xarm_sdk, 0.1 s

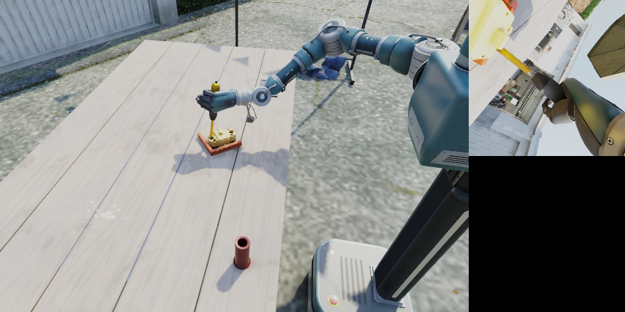R 741 -225 939, 94 -34 0, 34 94 1, 0, tips 12 46 122, 17 53 124, 6 40 73, -10 40 71, -23 38 69. Base. Camera 422 677 1538, 15 -71 -69, -98 -20 -1
arm.set_servo_cartesian([740.6, -224.8, 938.9, 110.3, 89.7, 90.2])
arm.set_gripper_position(0)
arm.move_thumb(12.0, 46.2, 121.6)
arm.move_index(16.8, 52.9, 124.2)
arm.move_middle(6.0, 39.7, 73.0)
arm.move_ring(-10.2, 39.8, 71.4)
arm.move_little(-23.2, 37.8, 69.0)
base.move(0.0, 0.0, 0.0)

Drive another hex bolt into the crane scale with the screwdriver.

arm.set_servo_cartesian([729.2, -229.6, 925.8, 38.9, 85.4, 18.7])
arm.set_gripper_position(2)
arm.move_thumb(18.9, 72.9, 106.8)
arm.move_index(22.9, 24.9, 107.7)
arm.move_middle(6.3, 40.1, 69.6)
arm.move_ring(-10.4, 40.1, 66.8)
arm.move_little(-20.9, 39.2, 59.7)
